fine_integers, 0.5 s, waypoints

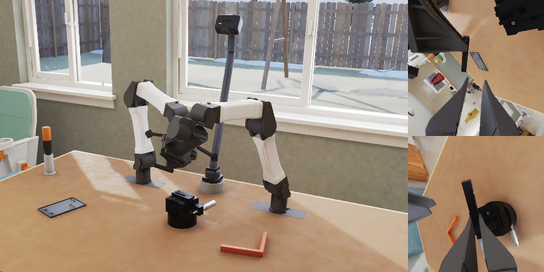R 295 -42 188, 68 25 -69, -33 -73 -60, 10. L 353 4 227, -14 -80 -59, 76 30 -58, 24. Camera 1555 667 728, -87 -40 -28, -42 91 2
29514,-4195,18800,-23932,7556,-8555,1032,35334,392,22711,11730,23039,-12531,2376

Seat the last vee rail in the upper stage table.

30409,-4224,19600,-23733,7242,-9221,4,33916,-2254,23311,11917,22963,-13579,2381
